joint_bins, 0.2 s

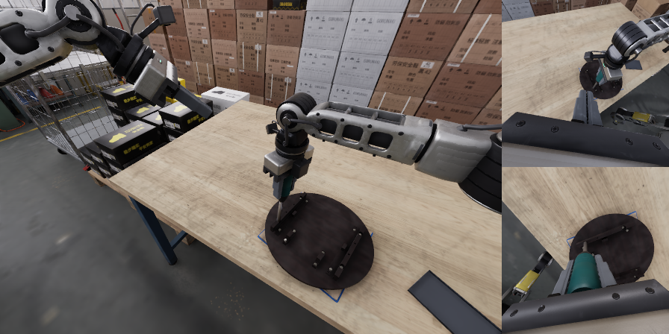R joints 86 10 -90 76 -94 88 17, 483 0 179, 0 1 -100, 75 -66 0, 36. L joints 97 65 -78 106 -67 64 -20, 476 180 379, 33 -62 -71, -88 -47 0, 0. Torso joints 424. Base. Head 11 40. Camera 123 16 547, 75 15 -64, 19 -98 0

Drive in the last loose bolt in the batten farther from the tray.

128 128 128 128 128 128 128 61 128 128 128 128 128 128 128 12 128 128 128 128 128 128
